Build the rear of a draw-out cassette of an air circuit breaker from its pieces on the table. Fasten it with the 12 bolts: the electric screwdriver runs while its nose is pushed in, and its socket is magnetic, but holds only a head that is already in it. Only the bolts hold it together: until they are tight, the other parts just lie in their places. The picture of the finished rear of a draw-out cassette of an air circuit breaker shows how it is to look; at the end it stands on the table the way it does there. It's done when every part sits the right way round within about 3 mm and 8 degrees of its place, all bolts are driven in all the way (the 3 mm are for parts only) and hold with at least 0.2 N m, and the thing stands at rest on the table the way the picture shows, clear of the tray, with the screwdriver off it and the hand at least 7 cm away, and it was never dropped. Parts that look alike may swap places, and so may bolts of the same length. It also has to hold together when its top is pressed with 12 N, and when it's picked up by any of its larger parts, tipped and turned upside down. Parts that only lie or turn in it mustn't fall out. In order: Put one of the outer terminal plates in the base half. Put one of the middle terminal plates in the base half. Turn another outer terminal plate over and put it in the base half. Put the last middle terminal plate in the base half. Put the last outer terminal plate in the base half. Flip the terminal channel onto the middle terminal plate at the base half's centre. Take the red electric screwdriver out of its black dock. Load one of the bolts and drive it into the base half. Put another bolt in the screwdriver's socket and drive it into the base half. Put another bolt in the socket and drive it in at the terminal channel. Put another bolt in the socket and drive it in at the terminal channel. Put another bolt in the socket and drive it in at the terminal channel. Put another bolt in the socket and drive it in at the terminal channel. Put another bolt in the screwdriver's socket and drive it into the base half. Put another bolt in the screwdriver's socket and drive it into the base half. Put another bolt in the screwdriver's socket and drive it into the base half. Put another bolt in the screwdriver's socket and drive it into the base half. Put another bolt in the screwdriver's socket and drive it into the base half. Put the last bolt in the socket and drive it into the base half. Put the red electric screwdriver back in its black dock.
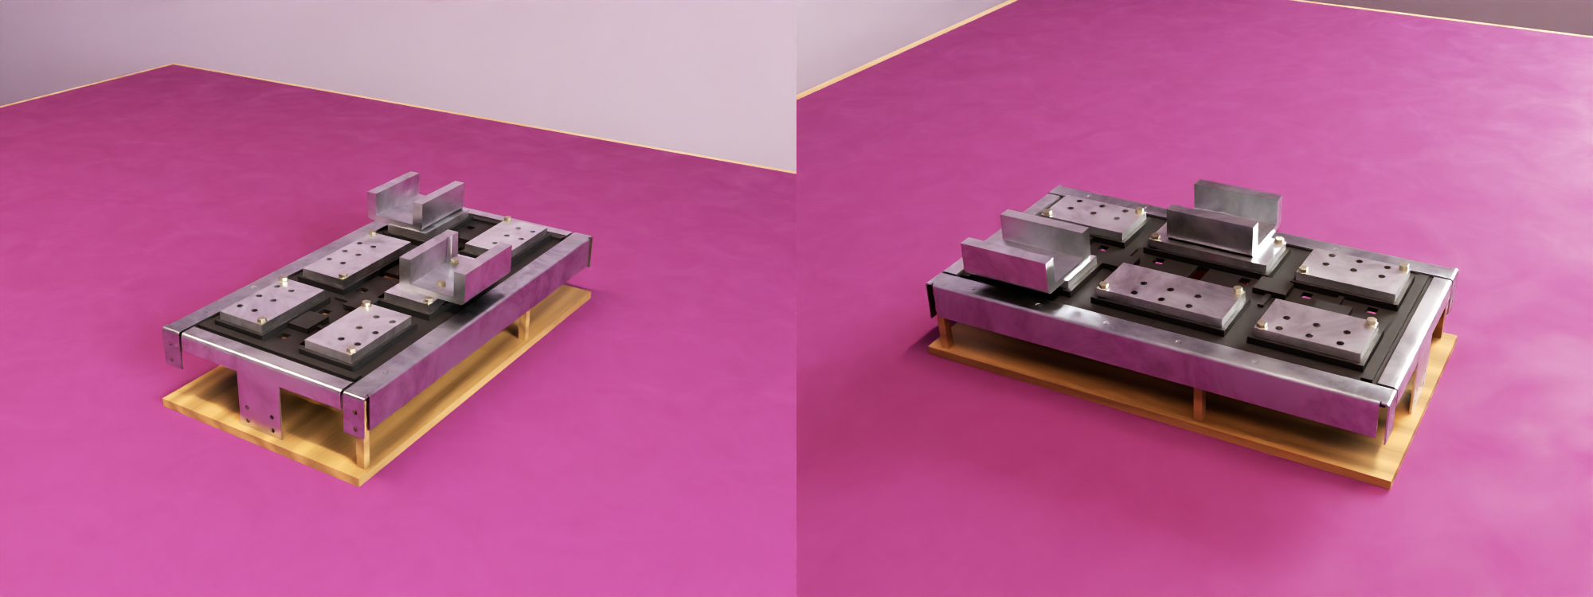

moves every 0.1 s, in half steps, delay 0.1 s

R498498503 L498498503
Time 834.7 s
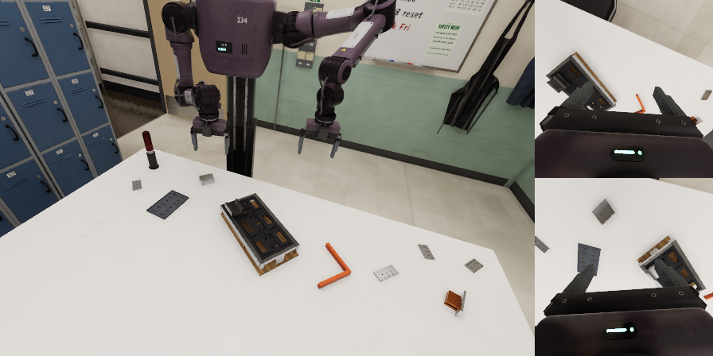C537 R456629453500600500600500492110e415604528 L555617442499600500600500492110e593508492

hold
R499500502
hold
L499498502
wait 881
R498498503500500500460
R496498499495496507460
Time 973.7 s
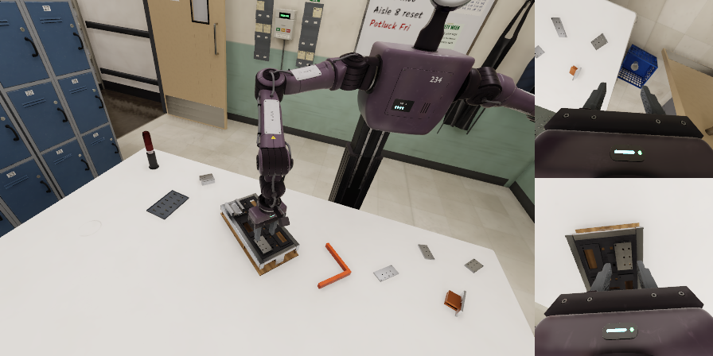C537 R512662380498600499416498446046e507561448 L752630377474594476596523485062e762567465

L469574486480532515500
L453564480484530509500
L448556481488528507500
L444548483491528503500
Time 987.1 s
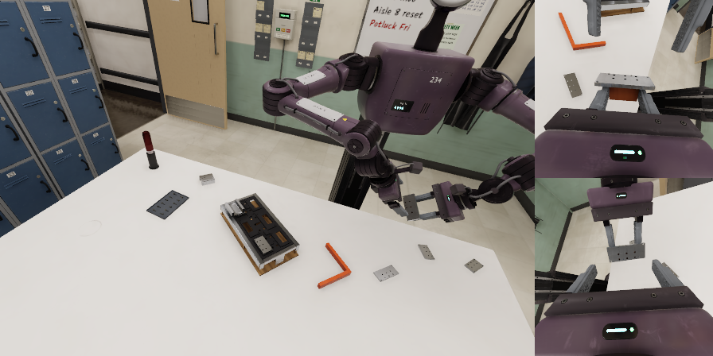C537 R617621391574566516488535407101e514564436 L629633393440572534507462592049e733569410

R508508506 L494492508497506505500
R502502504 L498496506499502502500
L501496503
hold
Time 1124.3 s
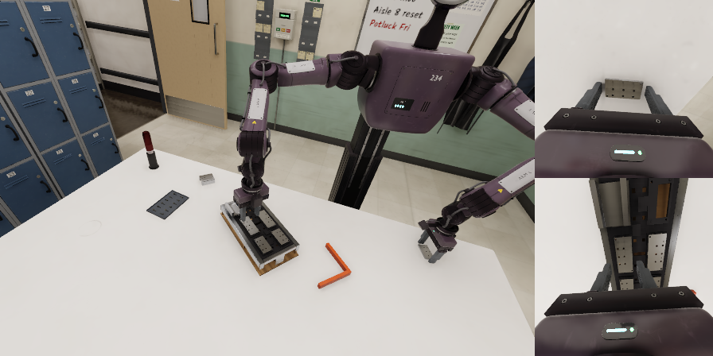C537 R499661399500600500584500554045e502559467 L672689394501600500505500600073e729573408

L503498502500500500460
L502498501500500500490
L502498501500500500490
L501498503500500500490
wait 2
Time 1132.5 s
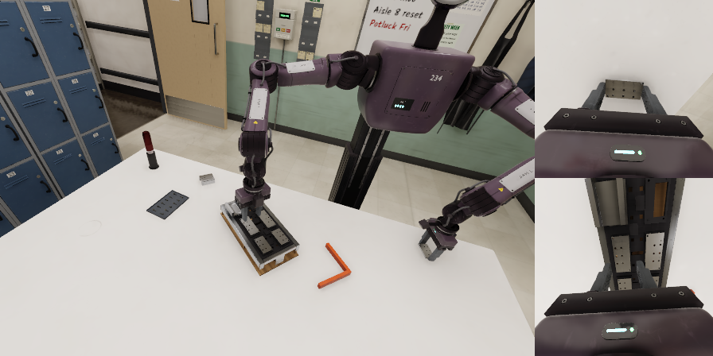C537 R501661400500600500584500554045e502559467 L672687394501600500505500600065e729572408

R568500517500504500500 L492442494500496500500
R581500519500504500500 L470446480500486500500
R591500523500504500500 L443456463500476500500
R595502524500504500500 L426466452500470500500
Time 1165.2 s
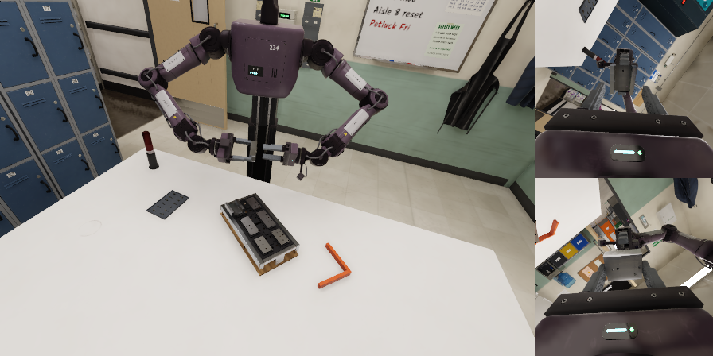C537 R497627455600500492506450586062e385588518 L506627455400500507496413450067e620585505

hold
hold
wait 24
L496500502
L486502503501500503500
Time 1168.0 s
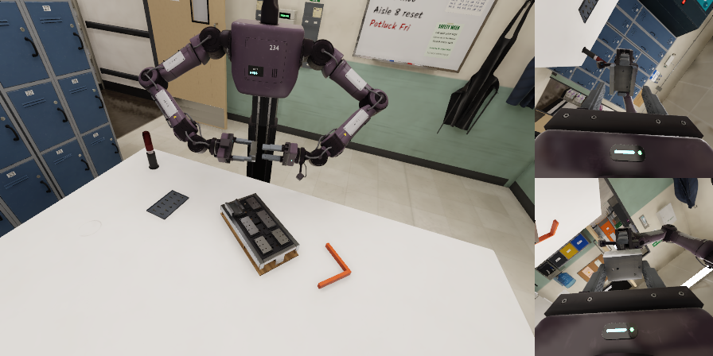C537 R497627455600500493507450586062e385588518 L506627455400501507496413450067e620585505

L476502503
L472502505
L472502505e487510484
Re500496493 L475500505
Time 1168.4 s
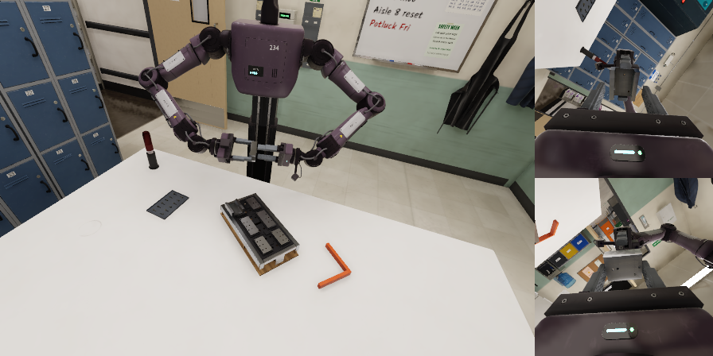C537 R497627455600500493507450586062e385588518 L500627455400499507497413450067e618588504

L479498503500500500500
L485498504
L491498503
hold
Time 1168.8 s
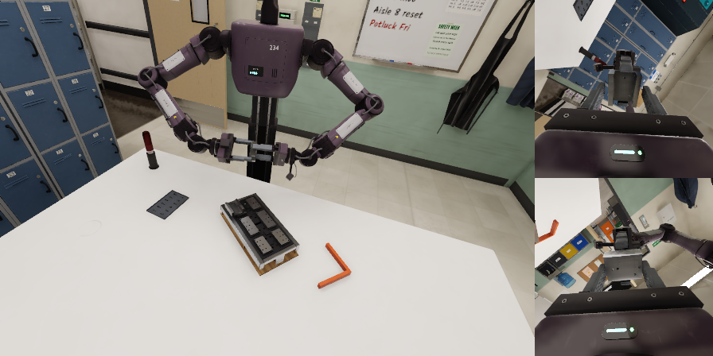C537 R497627455600500493507450586062e385587517 L496627456400499507497413450067e616589501

hold
L501500503500500500460
L501498503500500500460
L501498503500500500460
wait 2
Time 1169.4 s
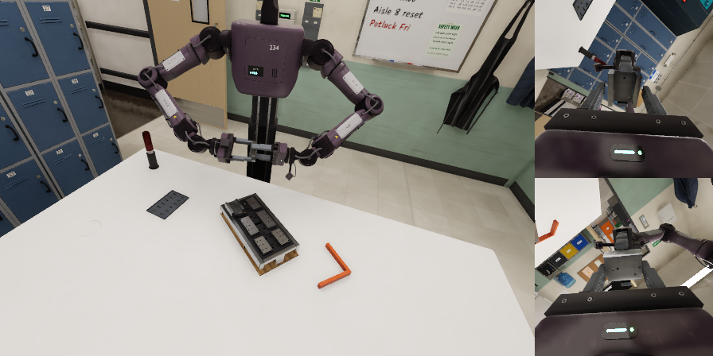C537 R497627455600500493507450586062e385587518 L496627456400499507497413450065e616590501

L501500503500500500460
L502498501500500500490
L502498501500500500490
L501498503500500500490
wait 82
R499500502500500500514
R499500502500500500512
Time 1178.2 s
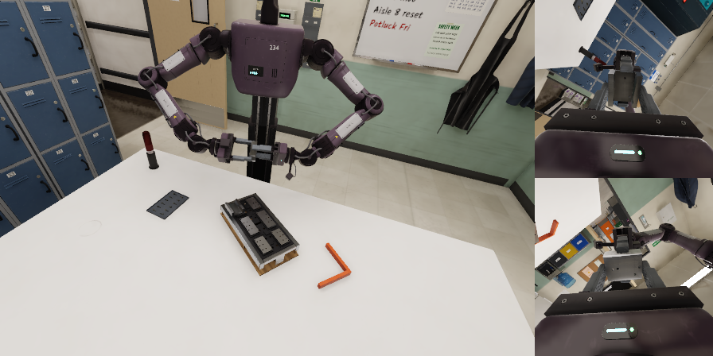C537 R497627455600500493506449586062e385587518 L496627456400499507497414450052e616590501

hold
hold
R498498503
R486498503
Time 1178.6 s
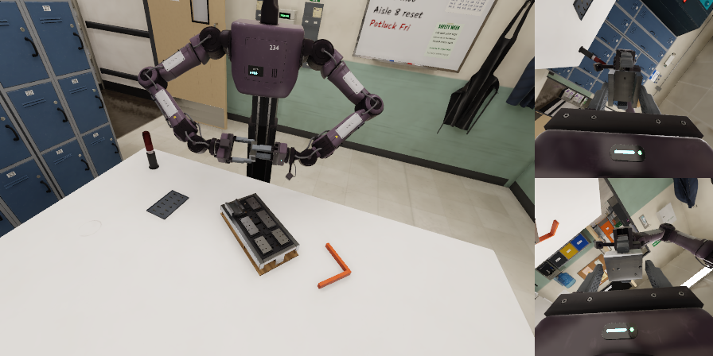C537 R496627455600500493506449586075e385587518 L496627456400499507497414450052e616590501

R471498504
R456498504
R451498505 L503500499
R452500506 L517500500498500499500
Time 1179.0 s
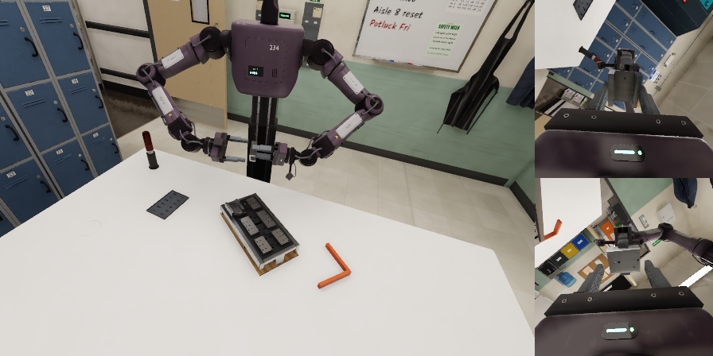C537 R489627456600500492507449586074e383584520 L496627456400499507497414450052e616590501

R459500506 L531502494499500494500
R472498505 L532514481501500481500
R483498503 L527528468501500467500
L519536458500500454500
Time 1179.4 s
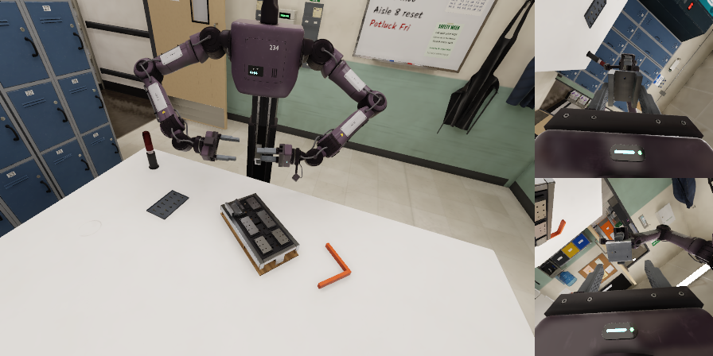C537 R481627457600500492507449586074e380580523 L502630452401510507488414450052e618586501

L514538451499500448500
L512540450500500447500
L514540451501498445500
L517540451500498444500
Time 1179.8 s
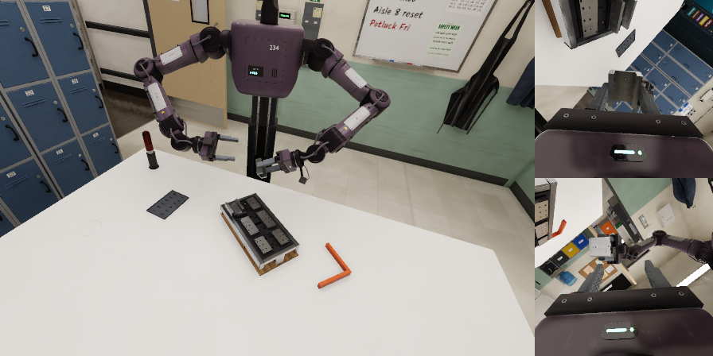C537 R480627456600500492507449586074e380580523 L505638442410542507460423450052e616581492

L519538450498496446500
L518538452498496446500
L519536450498496446500
L521534449498496446500
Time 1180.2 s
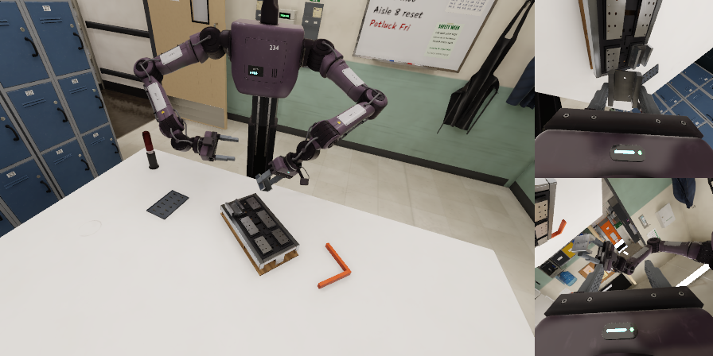C537 R480627456600500493506449586074e380580523 L509648430439579505431450449052e606578479

L521534451498496446500
L520532453497496447500
L520530453498496450500
L518532459497498454500
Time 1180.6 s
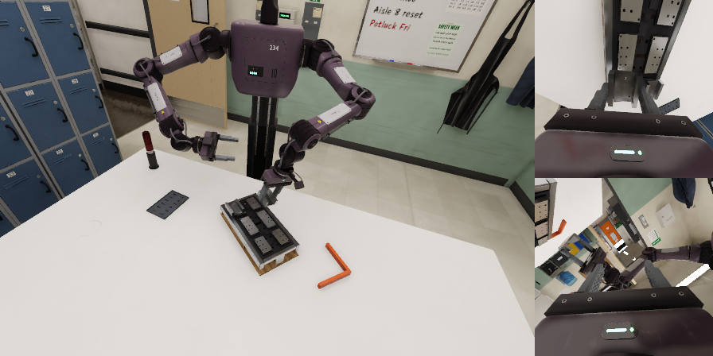C537 R480627456600500493506449586074e380580523 L513655419471596502419477447052e588573465

L514534469498498464500
L510536482497498479500
L506538495498498489500
L506532502
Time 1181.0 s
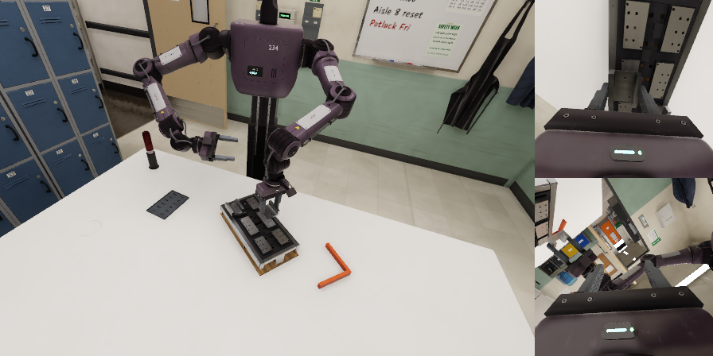C537 R480627456600500492506449586074e380580523 L516664411499600501416499446052e570572459

L503518502
hold
L501500503
hold
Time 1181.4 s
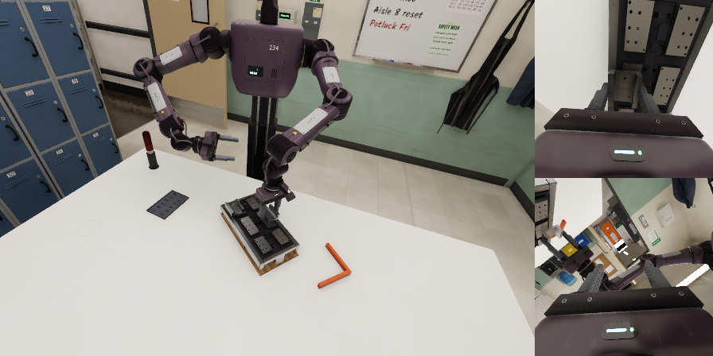C537 R480627456600500493506449586074e380580523 L516668411500600500416500445052e567573459

hold
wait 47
L502502504
L502510504
L502512504
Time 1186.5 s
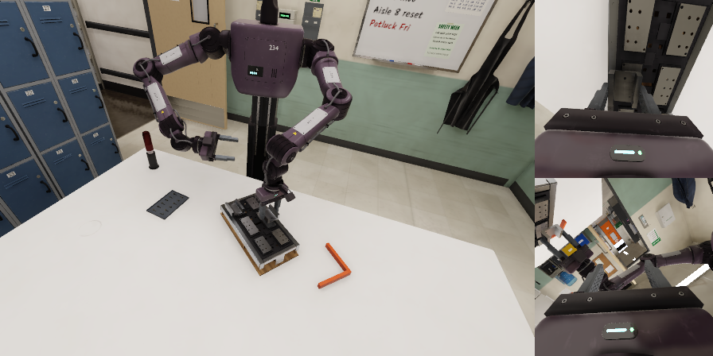C537 R480627456600500493506449586074e380580523 L516669411500600500416500445052e567574459

L502508504
L501502503
L501500503
L501500503
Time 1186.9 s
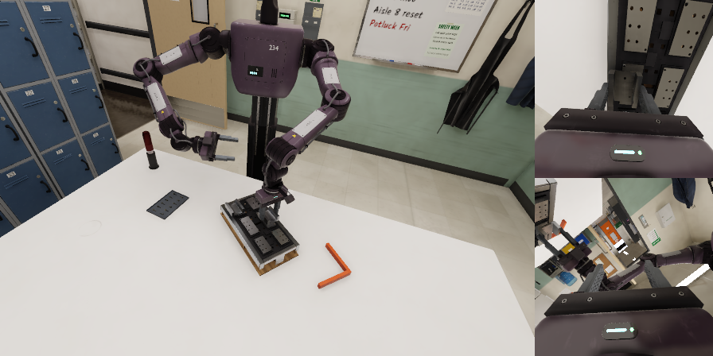C537 R480627456600500493506449586074e380580523 L516671411500600500416500445052e566575459

L501502503
L501502503500500500500
hold
hold
hold
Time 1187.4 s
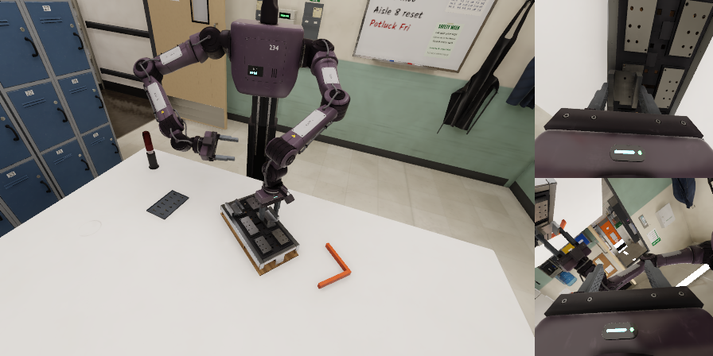C537 R480627457600500493506449586074e380580523 L516671411500600500416500445052e566575459

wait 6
L501502503500500500515
L501502503500500500510
hold
hold
hold
hold
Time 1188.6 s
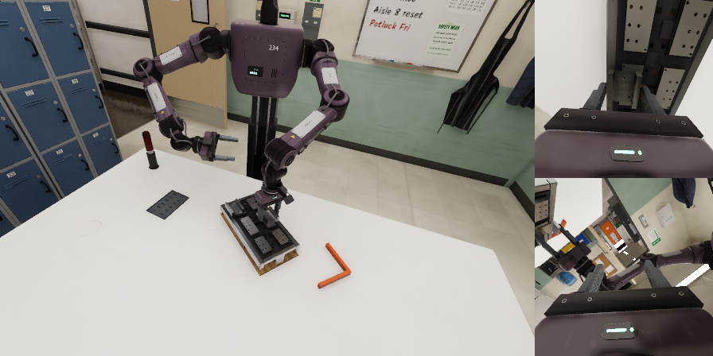C537 R480627456600500493506449586074e380580523 L516672411500600500416500445062e565575459

hold
hold
L503498502
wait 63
R501498503
R489496502 L503486502
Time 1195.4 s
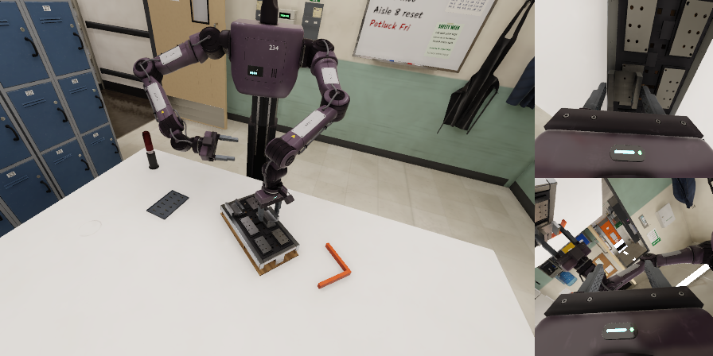C537 R480627456600500493506449586074e380580523 L516671411500600500416500445062e565575460

R473494504 L503470502
R457492507 L501458503
R444490508 L499454504500500500488
R429488508 L488448514504504498500e492462487
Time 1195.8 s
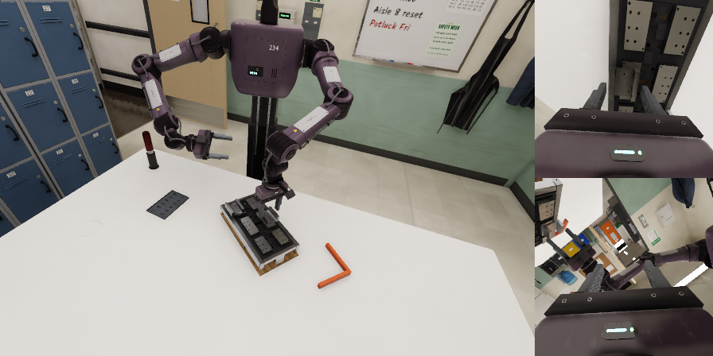C537 R474626457600500492506449586074e378577525 L516666411500600500416500445062e567573459

R419486508 L473444525506508495500e472448484
R415484507 L458440537508510491500e455442484
R415484507e491466513 L451440547508512488500e439436487
R414484509 L451438547505518486500e434432494
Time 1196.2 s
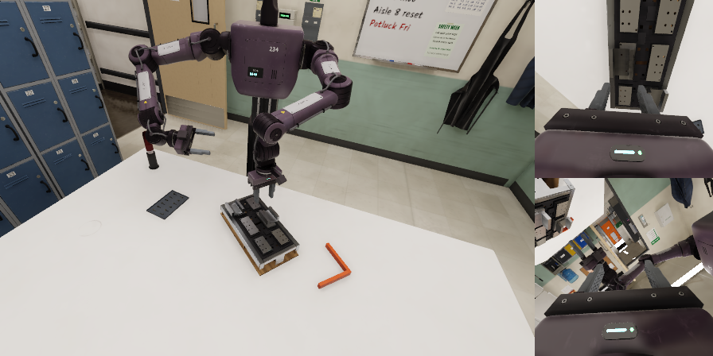C537 R454623458600500492507449586074e374570531 L509652417505600504413507451050e563562456

R412486508 L453434543502524487500e433424498
R415486507e495482507 L455438544500532493500e447422503
R415480507 L452440545497542501500e463420508
R419482508 L456454543497544508500e479430510
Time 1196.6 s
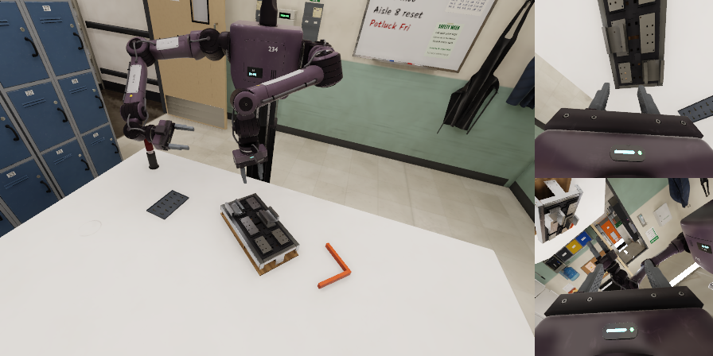C537 R433619460600500492507449586074e373563534 L497638427513599502405513470050e551546455

R424486509 L465474544501540513500
R428484506 L471480539503534514500
R432486507 L477484533503530514500
R442488507 L481488528502522511500
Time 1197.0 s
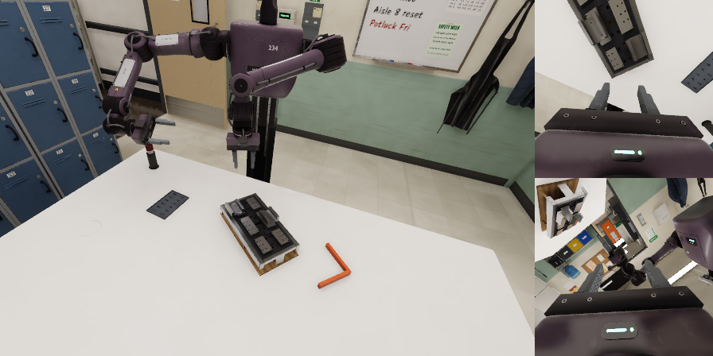C537 R415617461600500492507449586074e372558533 L489632436505600500400505500050e551535456

R452488506 L488492521500512507500
R465492505 L494496513499508504500
R478494504
R492496502 L503498502502500501500
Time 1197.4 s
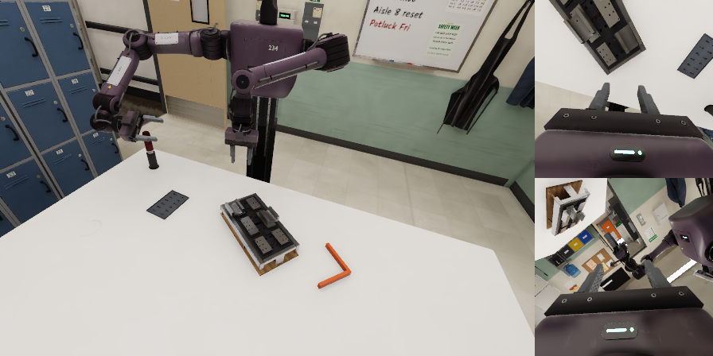C537 R405615462600500492507449586074e372556532 L486631439500600500400500510050e554534456

hold
R503498502
hold
hold
hold
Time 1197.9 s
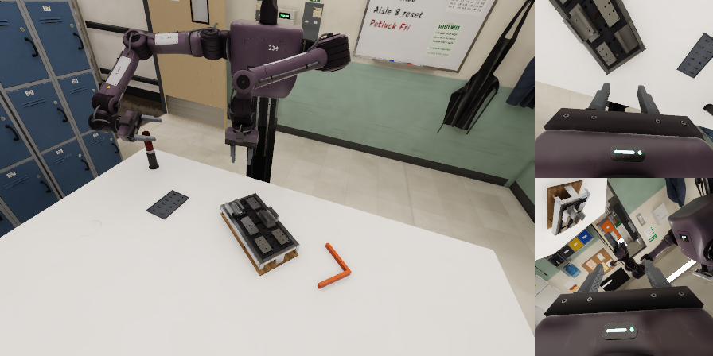C537 R404615462600500492506449586074e372556532 L487631439500600500400500509050e554534456

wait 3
B498496500
B496491500
B494485500
B491480500
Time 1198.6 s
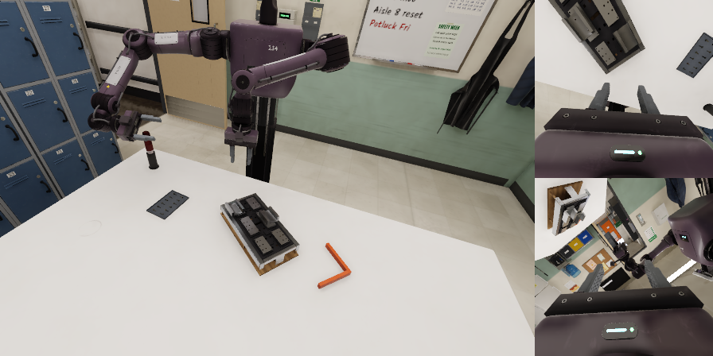C537 R403615462600500492507449586074e370556533 L486631440500600501400500509050e552534457

B488474500
B487469500
B485465499
B483461499
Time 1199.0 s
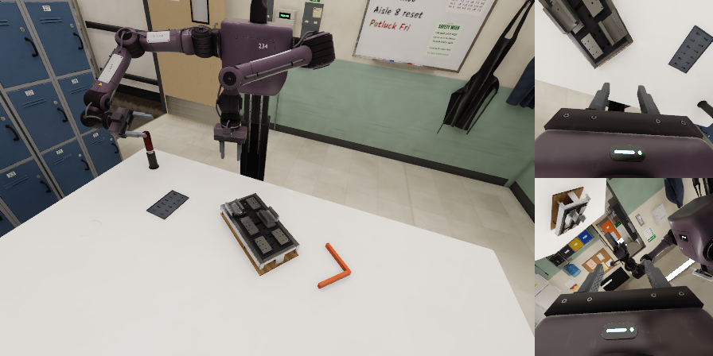C537 R392615468600500492506449586074e360556538 L474631446500600500400500509050e541534463

B481457500
B480454500
B479451500
B478448500
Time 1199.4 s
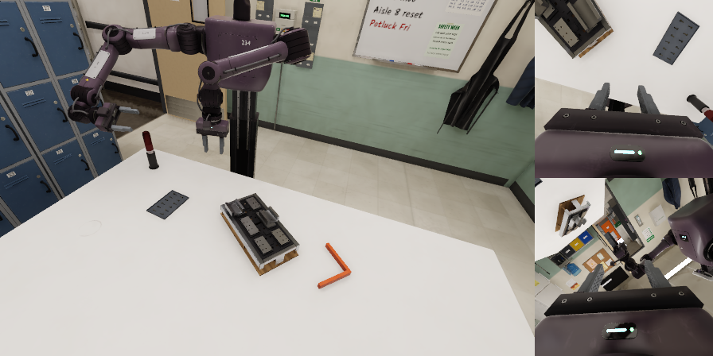C537 R374615478600500492507449586074e341556548 L456631456500600500400500509050e523534473

B476446500
B476446499
B476445499
B476445500
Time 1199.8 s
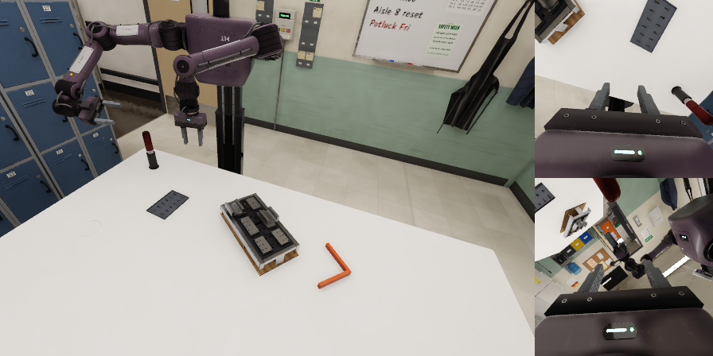C537 R350615490600500492507449586074e318556561 L432631468500600500400500510050e500534485

B476445500
B477447500
B478448500
B478450500
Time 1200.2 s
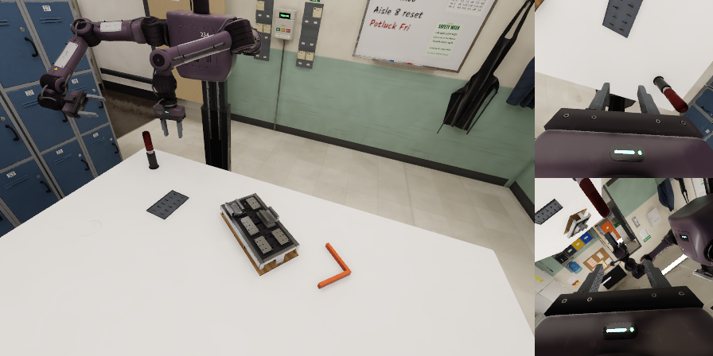C537 R327615503600500492507449586074e295556573 L409631480500600500400500510050e477534497

B479453499
B481457499
B483460500
B484464500
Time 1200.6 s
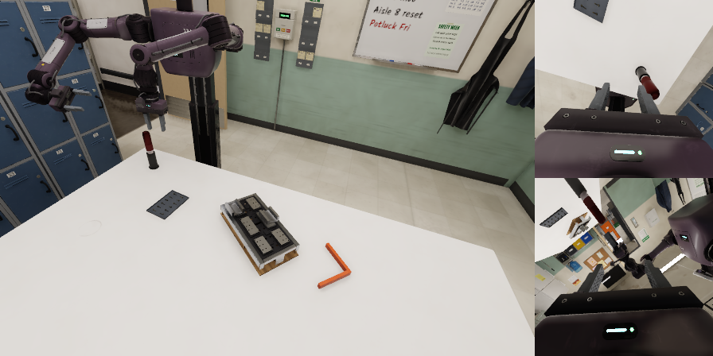C537 R306615514600500492507449586074e274556584 L388631492500600500400500510050e456534508

B486469500
B489474500
B491478500
B493484500
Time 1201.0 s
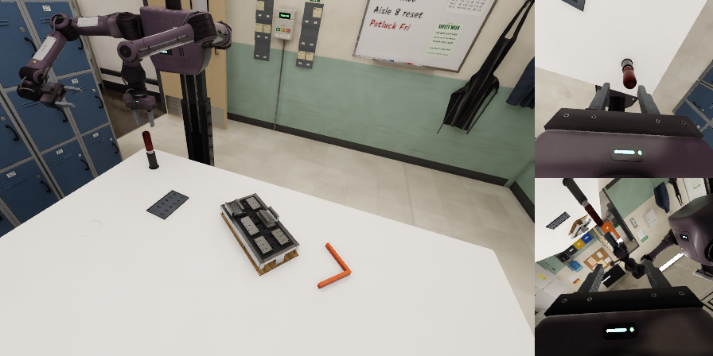C537 R292615522600500492507449586074e260556592 L374631499500600500400500510050e442534515

B495490500
B498495500
hold
hold
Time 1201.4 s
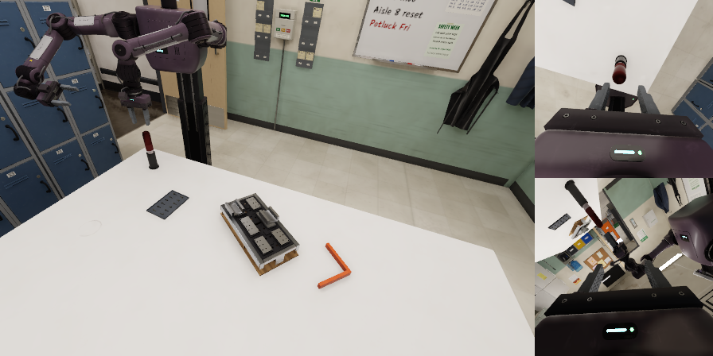C537 R287615524600500492507449586074e255556594 L369631501500600500400500510050e437534518

hold
hold
hold
hold
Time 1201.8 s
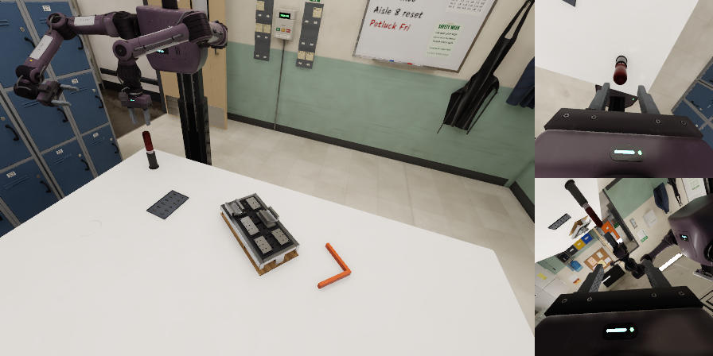C537 R287615524600500492507449586074e255556594 L370631501500600500400500510050e437534518

hold
hold
hold
hold
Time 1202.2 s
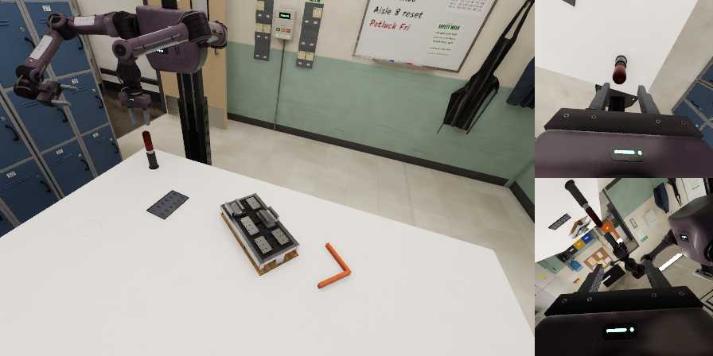C537 R287615524600500492507449586074e255556594 L369631501500600500400500510050e437534518

hold
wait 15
L503504502
L509518501
L513534499
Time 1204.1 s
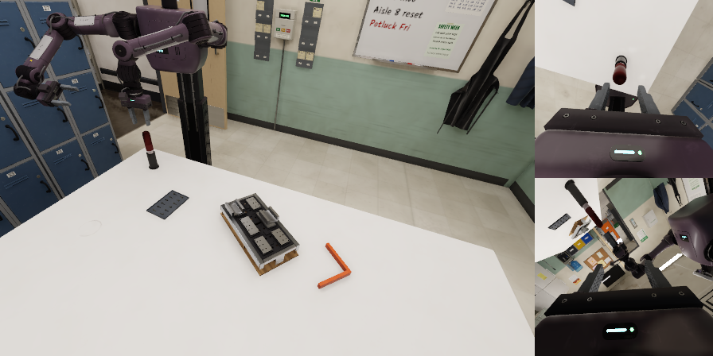C537 R287615524600500492507449586074e255556594 L370632501500600500400500510050e437534518

L513544499
L510550500
L507550500
L503548502
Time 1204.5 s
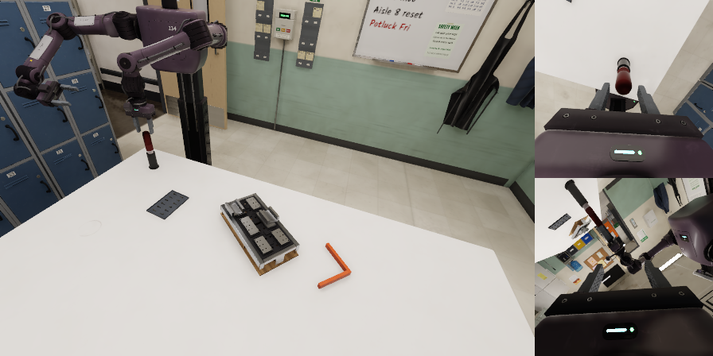C537 R287615524600500492507449586074e255556594 L372641501500600501400500510050e437540517

L503550502
L502548501
L502544501
L501538503
